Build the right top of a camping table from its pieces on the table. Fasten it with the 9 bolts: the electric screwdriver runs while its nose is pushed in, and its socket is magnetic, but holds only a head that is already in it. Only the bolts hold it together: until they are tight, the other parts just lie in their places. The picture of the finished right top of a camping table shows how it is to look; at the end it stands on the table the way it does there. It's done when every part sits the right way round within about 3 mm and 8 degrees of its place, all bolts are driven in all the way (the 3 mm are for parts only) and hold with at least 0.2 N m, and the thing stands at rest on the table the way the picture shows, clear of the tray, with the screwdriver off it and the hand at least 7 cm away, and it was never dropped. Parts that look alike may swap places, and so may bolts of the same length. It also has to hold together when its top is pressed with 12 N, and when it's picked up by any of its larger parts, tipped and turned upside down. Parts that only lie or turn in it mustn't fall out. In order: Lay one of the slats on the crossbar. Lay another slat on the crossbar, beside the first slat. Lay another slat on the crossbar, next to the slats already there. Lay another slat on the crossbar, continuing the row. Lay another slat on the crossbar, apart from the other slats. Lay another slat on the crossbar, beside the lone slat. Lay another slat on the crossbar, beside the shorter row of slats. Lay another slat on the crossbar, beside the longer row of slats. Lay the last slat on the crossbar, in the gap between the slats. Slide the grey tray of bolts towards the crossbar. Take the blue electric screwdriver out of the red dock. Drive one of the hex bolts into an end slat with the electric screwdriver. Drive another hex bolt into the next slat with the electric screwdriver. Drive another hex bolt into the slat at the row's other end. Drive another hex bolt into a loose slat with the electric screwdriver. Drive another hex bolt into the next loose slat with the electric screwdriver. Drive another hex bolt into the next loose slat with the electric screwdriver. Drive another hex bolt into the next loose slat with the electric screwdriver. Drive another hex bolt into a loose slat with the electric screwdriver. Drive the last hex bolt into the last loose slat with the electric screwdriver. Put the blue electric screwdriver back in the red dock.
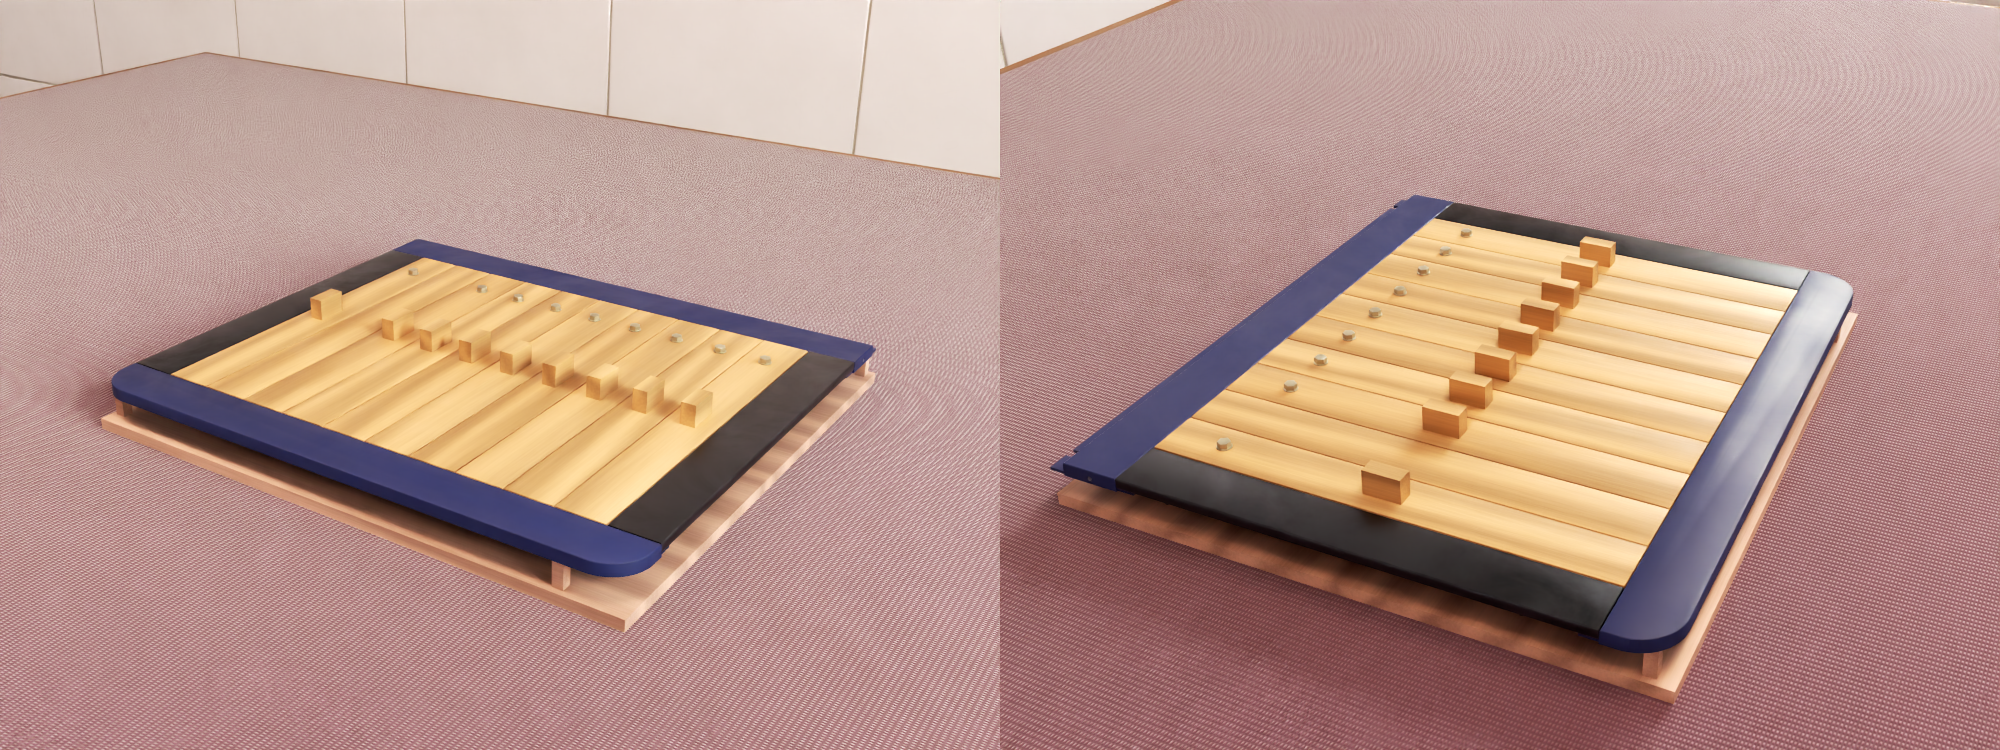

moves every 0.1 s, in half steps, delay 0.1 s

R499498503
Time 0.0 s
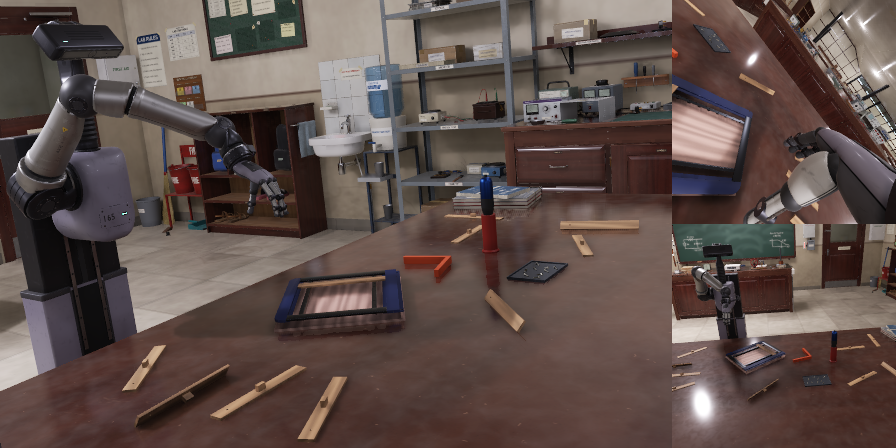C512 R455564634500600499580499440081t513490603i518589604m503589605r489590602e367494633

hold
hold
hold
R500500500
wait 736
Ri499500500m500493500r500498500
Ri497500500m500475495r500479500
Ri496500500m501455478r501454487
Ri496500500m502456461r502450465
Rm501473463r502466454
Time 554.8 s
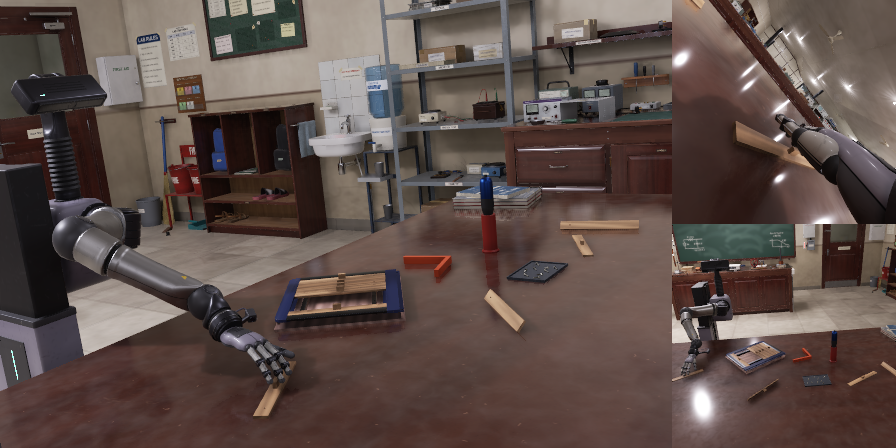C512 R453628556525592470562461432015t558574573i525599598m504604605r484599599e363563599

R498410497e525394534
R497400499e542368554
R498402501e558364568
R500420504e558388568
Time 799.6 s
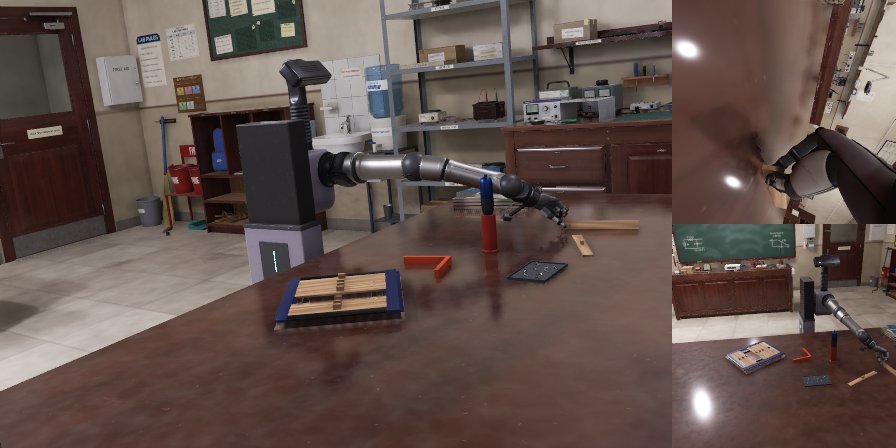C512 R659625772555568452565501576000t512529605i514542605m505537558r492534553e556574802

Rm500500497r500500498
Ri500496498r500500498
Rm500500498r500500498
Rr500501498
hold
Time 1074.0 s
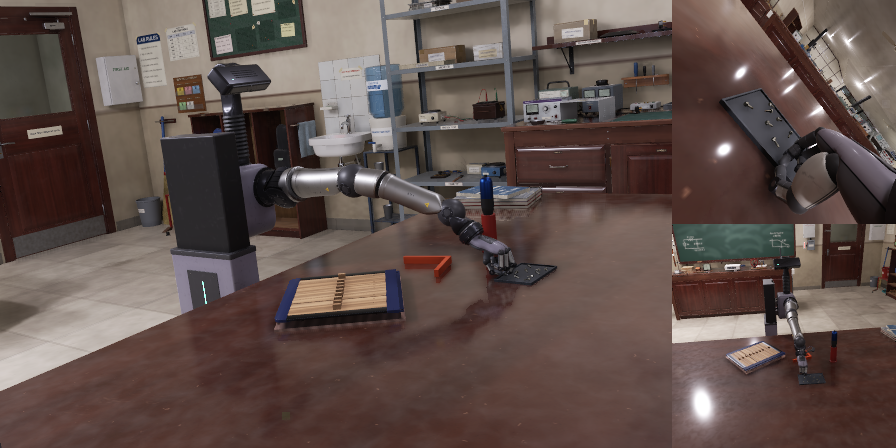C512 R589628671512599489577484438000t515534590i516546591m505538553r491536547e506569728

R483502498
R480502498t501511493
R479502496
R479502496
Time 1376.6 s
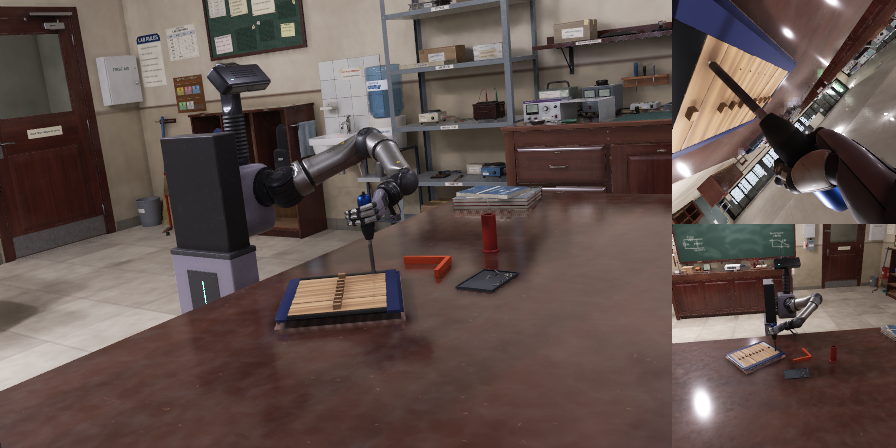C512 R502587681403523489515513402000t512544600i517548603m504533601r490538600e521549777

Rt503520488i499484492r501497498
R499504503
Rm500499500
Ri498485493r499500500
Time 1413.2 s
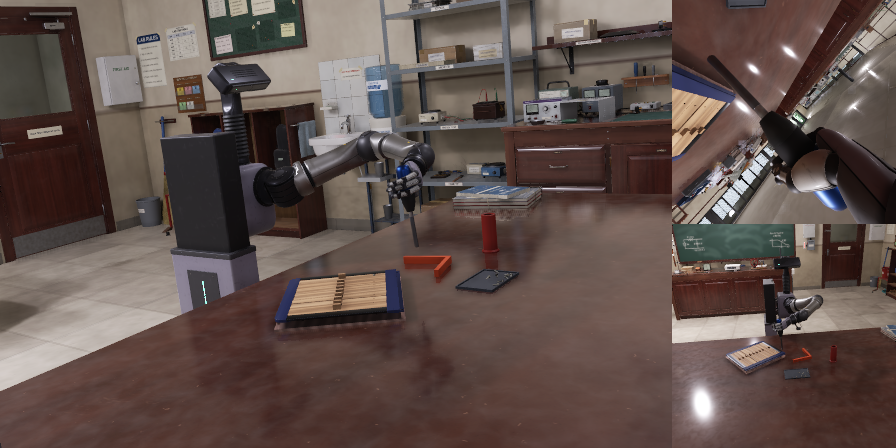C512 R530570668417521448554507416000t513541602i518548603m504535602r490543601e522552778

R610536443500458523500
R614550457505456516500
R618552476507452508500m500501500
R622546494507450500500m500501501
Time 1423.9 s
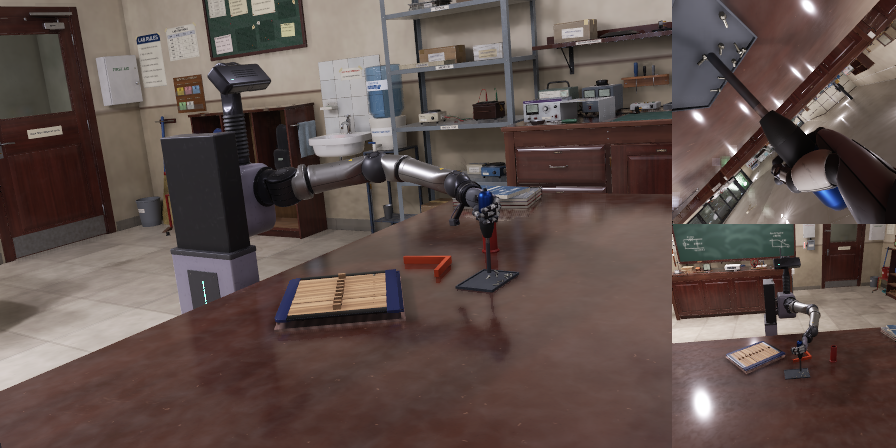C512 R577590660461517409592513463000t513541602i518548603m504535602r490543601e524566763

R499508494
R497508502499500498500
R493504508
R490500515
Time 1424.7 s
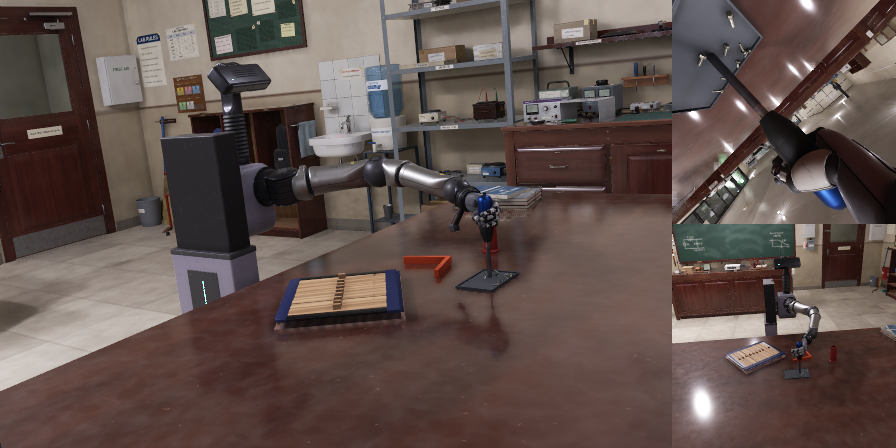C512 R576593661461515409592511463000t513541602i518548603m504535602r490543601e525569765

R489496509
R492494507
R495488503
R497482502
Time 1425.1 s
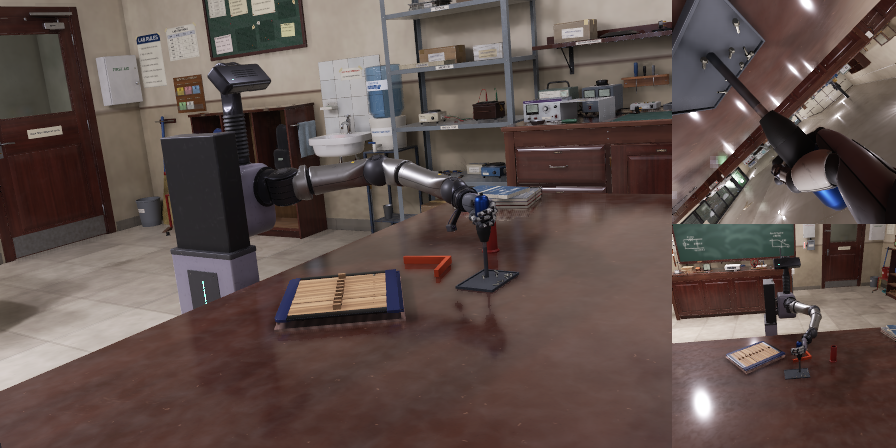C512 R575593662461515409592511463000t513541602i518548603m504535602r490543601e525569767

R493478508
R492478514
R493482516
R494488510m500501500
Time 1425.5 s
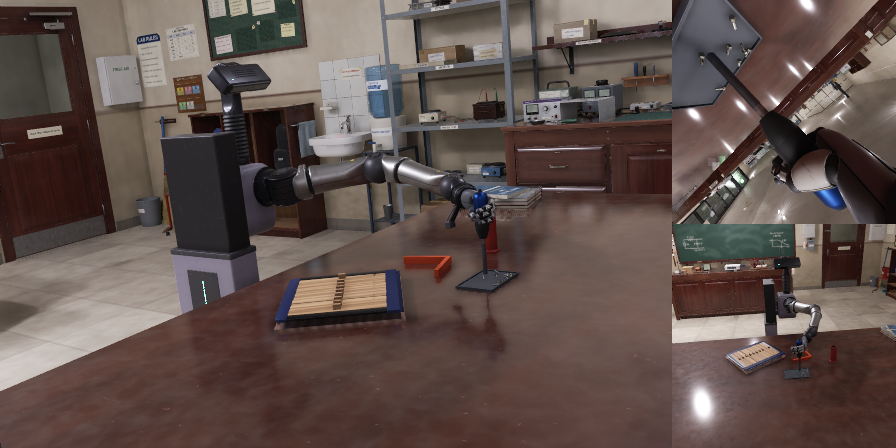C512 R574590663461515409592511463000t513541602i518548603m504535602r490543601e525567768

hold
Ri499493497
Rm500500501
hold
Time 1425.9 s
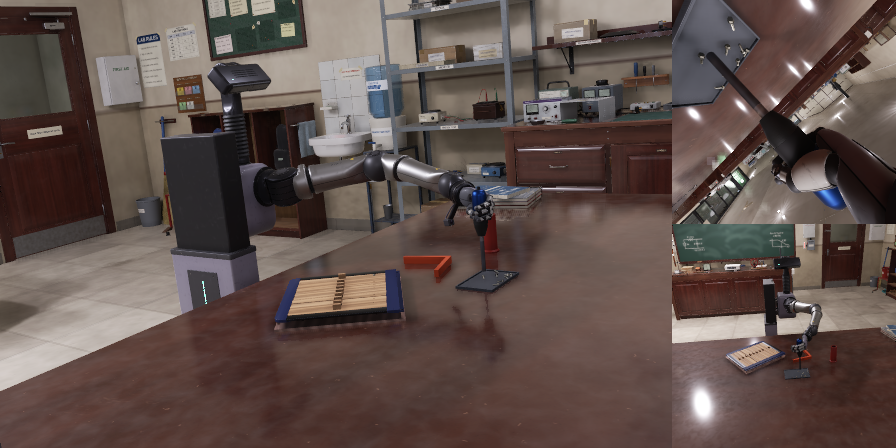C512 R574589664461515409592511463000t513541602i518548603m504535602r490543601e525566770

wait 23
Rt499508497
hold
hold
hold
hold
hold
Rm500499500
hold
hold
hold
Rm500501500
hold
Ri500493498
Rm500499500
hold
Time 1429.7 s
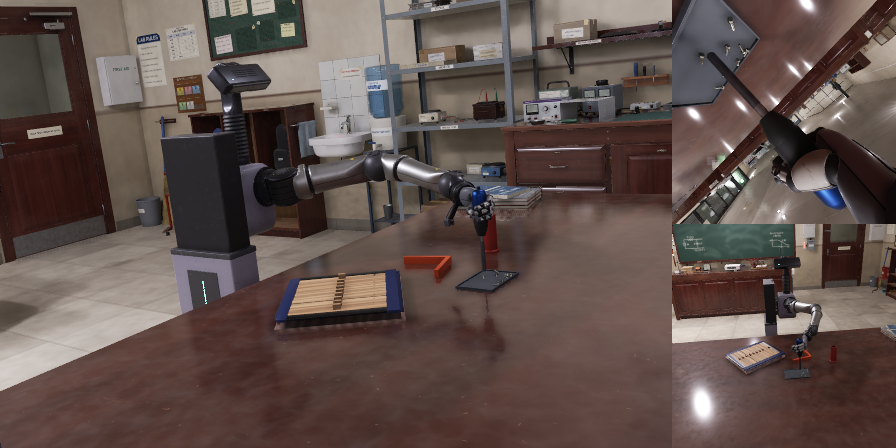C512 R574589664461515409592511463000t513541602i518548603m504536603r490543601e525566770

Rr500499500
Rm500500501
hold
hold
Rr500499500
Rm500500499
hold
Rr500499499
Rm500501501r500498499
hold
hold
hold
Rm500499500
hold
hold
Rm500501501
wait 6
Rr501499499
hold
hold
Rr500501500
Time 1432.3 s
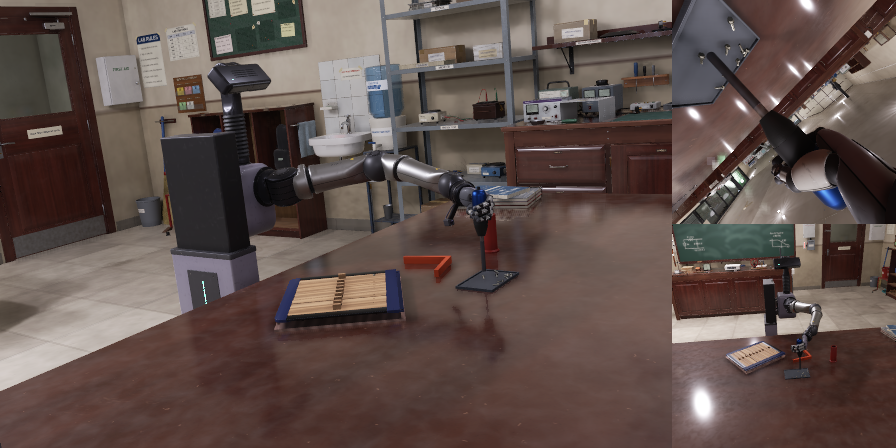C512 R574589664461515409592511463000t513541602i518548603m504536603r491540599e525566770

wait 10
Rt500508497
hold
hold
hold
hold
hold
hold
Rr500499499
hold
Rm500499500
hold
Rr500501500
hold
Rm500501500
Rm500500499r499504502
hold
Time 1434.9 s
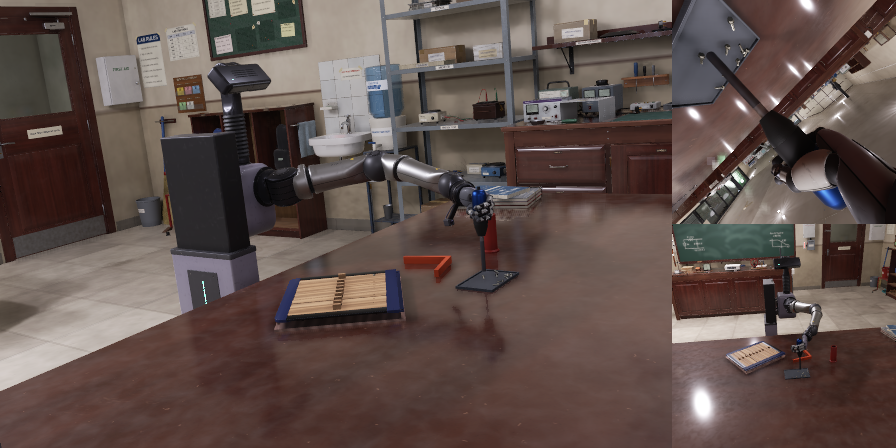C512 R574589664461515409592511463000t513541602i518548603m504536603r490541599e525566770

hold
R495490503498500501500m500500501r500501501
R490478503495502499500
R487456501487500498500
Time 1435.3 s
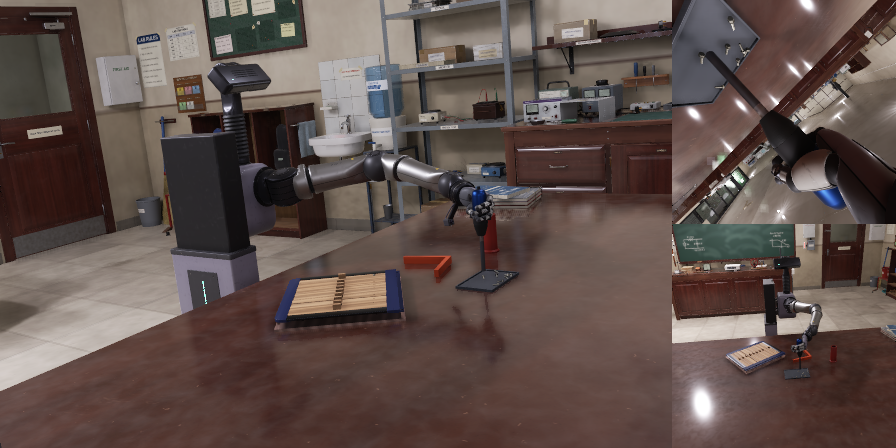C512 R574589664461514409592511463000t513541602i518548603m504536603r490545601e525566770

R483434498478496494500r500499500
R491428489473488493500
R507444473474476492500
R523472456483466491500r500499500
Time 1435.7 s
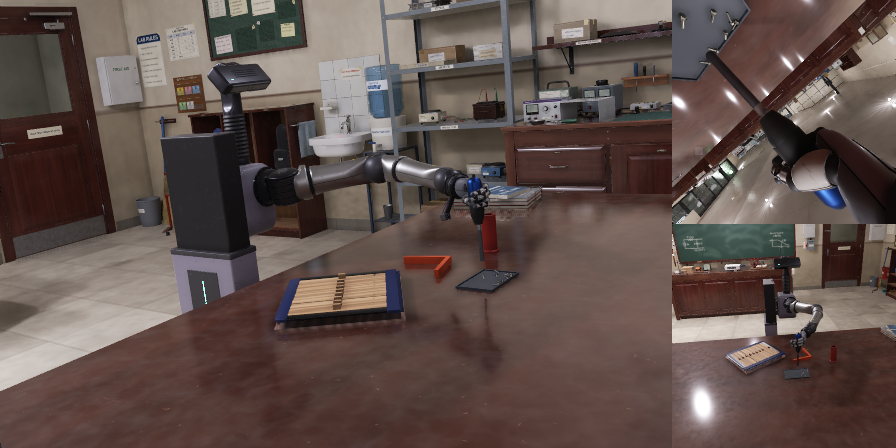C512 R572580663465504407593505465000t513541602i518548603m504536603r490544601e526568773

R532496444494458494500
R536508442502456496500
R531514445507454500500r500499500
R525514451512456505500
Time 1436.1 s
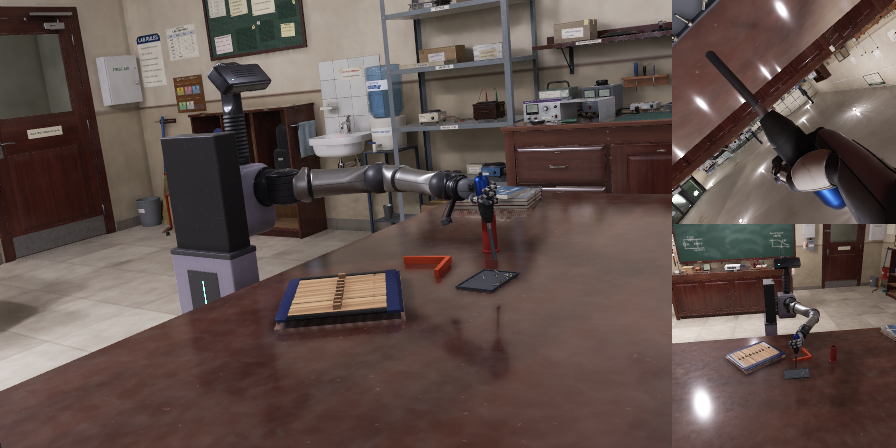C512 R578579654486501401599501486000t513541602i518548603m504536603r490543601e525574766

R515514459518458511500r500498499
R507520468520464514500
R499530482516474516500
R496540493511484512500
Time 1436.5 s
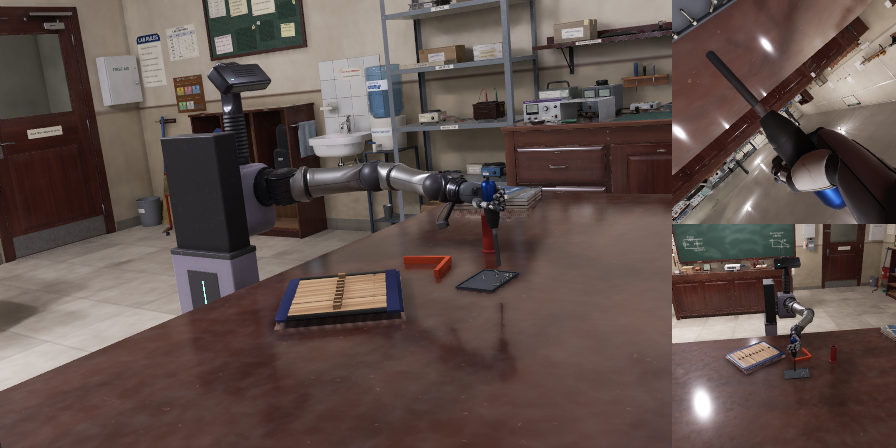C512 R581582647507509401599506508000t513541602i518548603m504536603r490542601e522570754

R496542498507492508500
R496536500
hold
hold
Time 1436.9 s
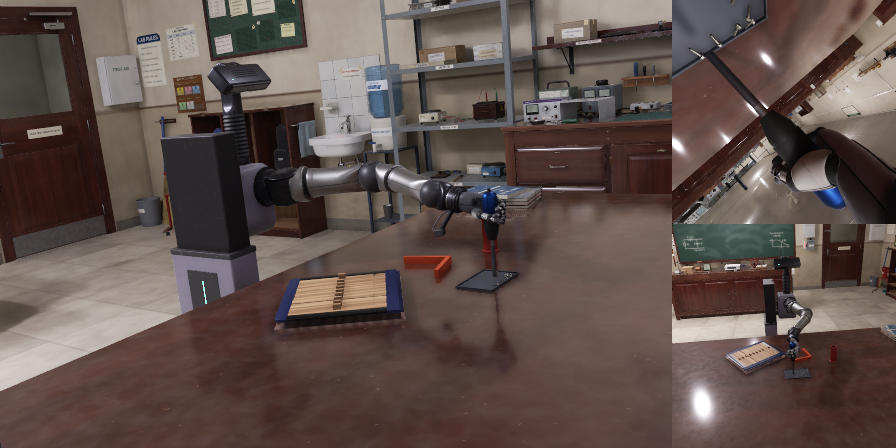C512 R581589646512513402599510513000t513541602i518548603m504536603r490542600e521570751

R498500504
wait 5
Rr501499500
hold
hold
hold
hold
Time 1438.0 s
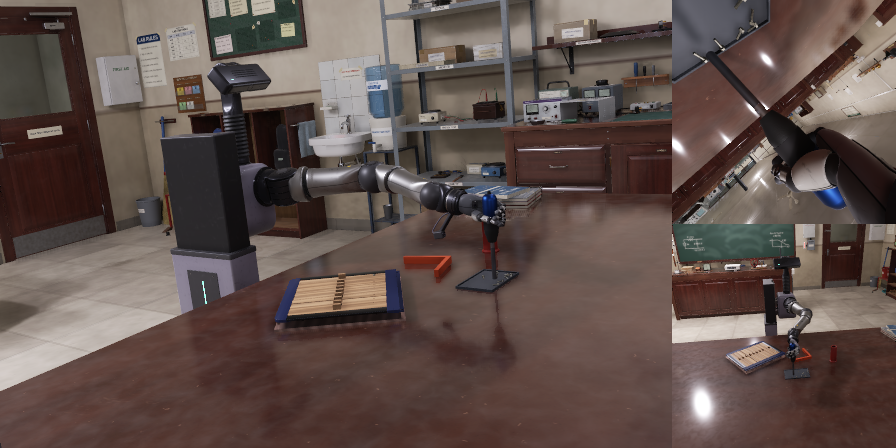C512 R581589646512513402599511513000t513541602i518548603m504536603r490541600e521571751

Rr500499499
hold
hold
hold
Rr500501500
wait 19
Rr500499499
hold
hold
Rr500501500
hold
hold
Rt501508497r499503502
Rr499503502
hold
hold
Rt500508497
Rr500499500
hold
hold
hold
Ri499493497m500499499
hold
hold
Rm500500501
hold
hold
Rm500499500
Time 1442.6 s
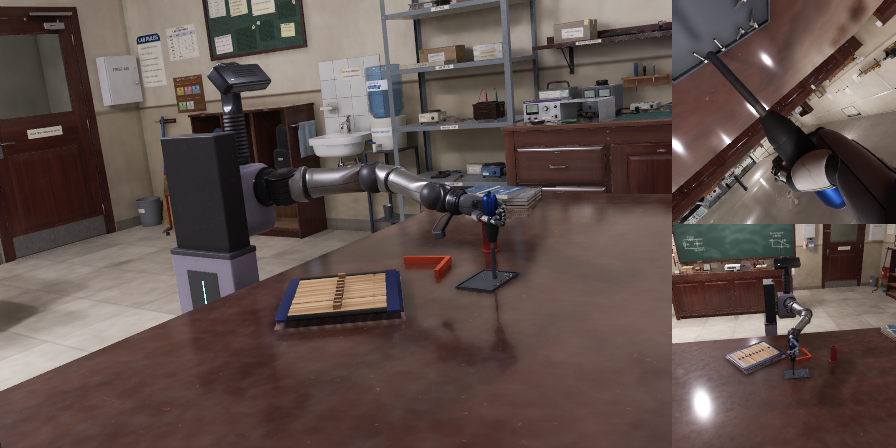C512 R581589646512513402599511513000t513541602i518548603m503536604r489544601e521571751

Rm500499499
hold
hold
Rm500501500
hold
hold
Rm500499500r500499500
hold
hold
Rm500500501r501499500
hold
Rr500498499
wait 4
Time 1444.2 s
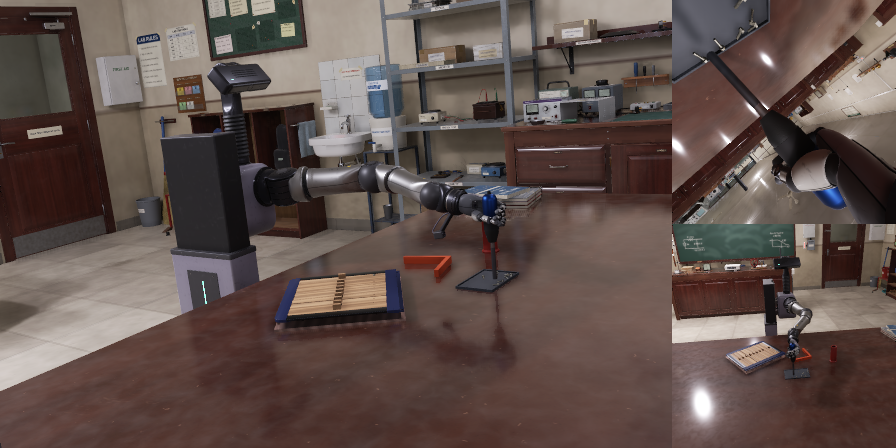C512 R581589646512513402599511513000t513541602i518548603m503536604r490541600e521571751

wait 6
Rm500499500
hold
hold
R496498498
R496498489
R496498477500500500500r501499500
R495500471
R496504472
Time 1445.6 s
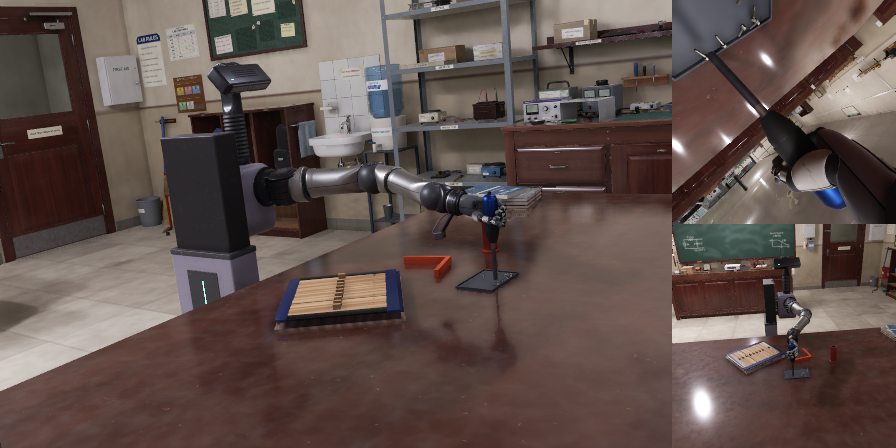C512 R581590644512513402599511513000t513541602i518548603m503536604r490541600e520571749

R495508484m501500499r500499499
R498510497
R501508506i499494498m500499499
R504504514m500497499
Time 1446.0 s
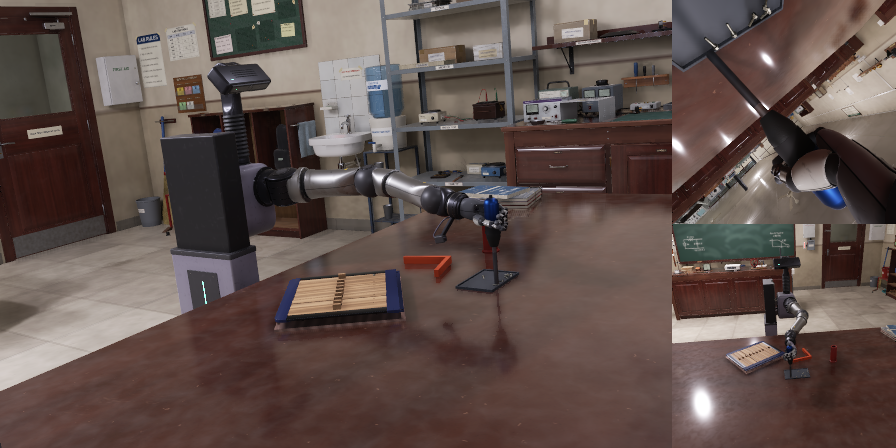C512 R580591640512513402599511513000t513541602i518548603m504536603r490541600e518572744

R506500518
R507498519m500499500
R505498520i500493498
R506498522
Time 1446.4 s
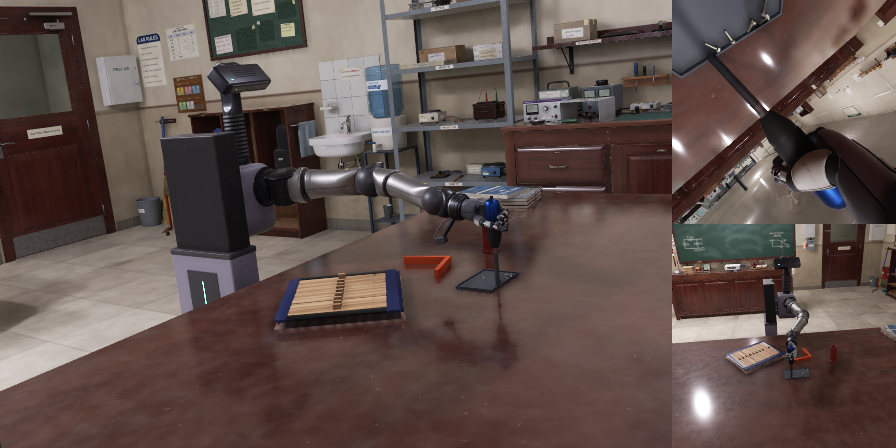C512 R581592642512513402599511513000t513541602i518549603m503536603r490540600e518572745

R501498522
R499498522
R496498521
R491496521
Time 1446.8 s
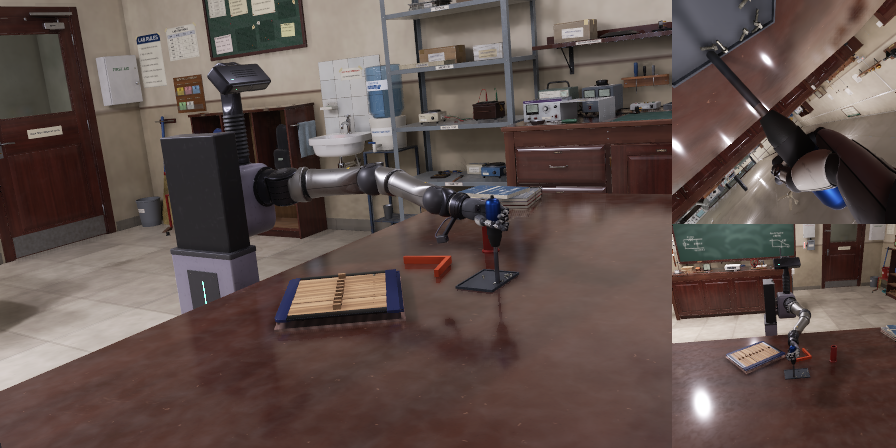C512 R582592645512513402599511513000t513541602i518548603m503536603r490540600e520572750

R489494518
R488494516
R487496514
R489496513
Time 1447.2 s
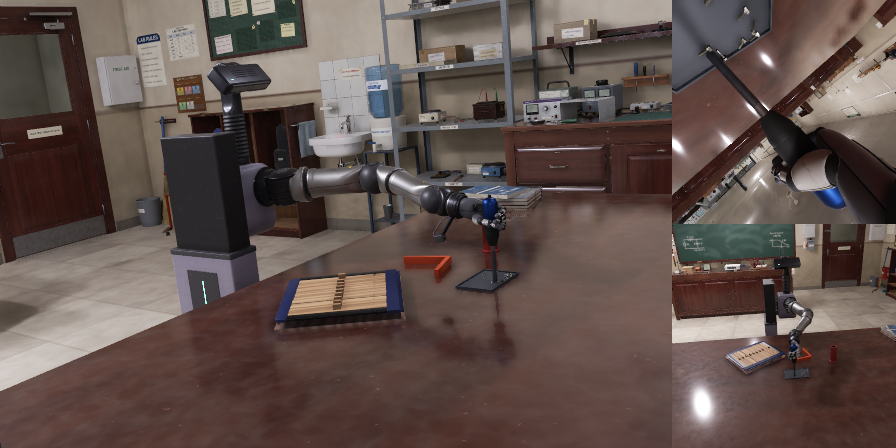C512 R581592648512513402599511513000t513541602i518548603m503536603r490540600e522572753

R490496510
R492494507
R495490503
R496486505
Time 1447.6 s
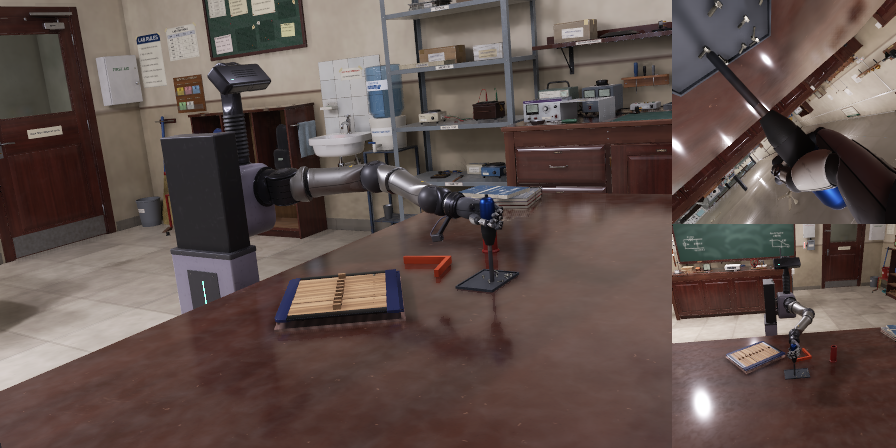C512 R580592649512513402599511513000t513541602i518548603m503536603r490540600e523571755

R493482508
R489484513
R484486516
R484490516
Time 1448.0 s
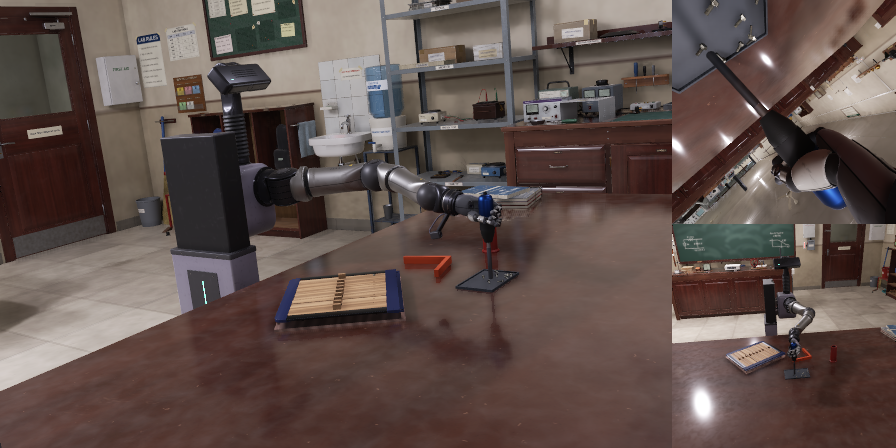C512 R579590650512513402599511513000t513541602i518548603m503536603r490540600e523570756

hold
hold
hold
hold
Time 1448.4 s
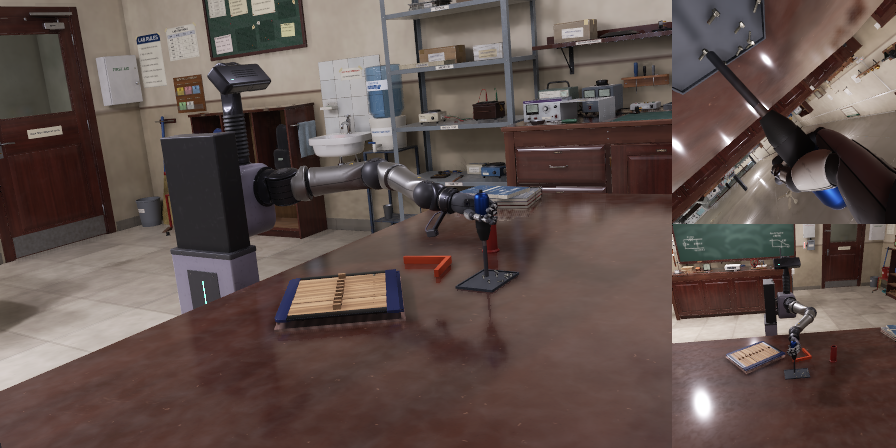C512 R577589652512513402599511513000t513541602i518548603m503536603r490540600e524570759

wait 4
Ri499493497m501499499
hold
hold
Rm500497498
hold
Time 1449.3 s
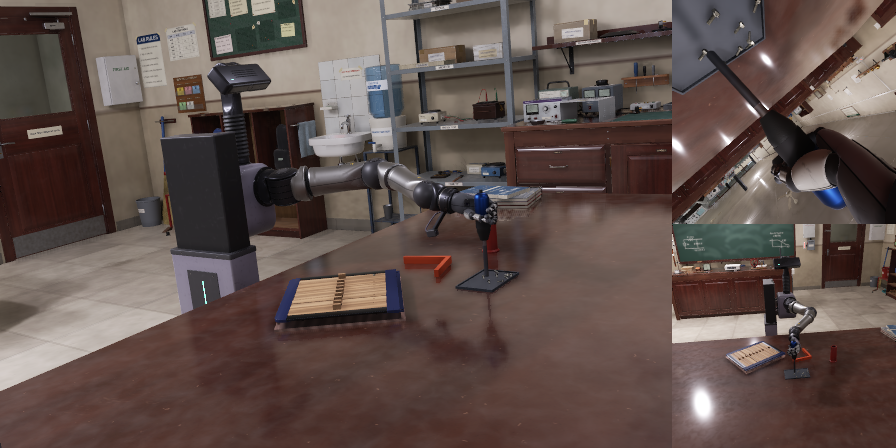C512 R577589652512513402599511513000t514541602i518548603m504536603r490540600e524570759

hold
Rm500499500r500499499
Rm500500501
hold
Rm501499500
Rm501498499r500501500
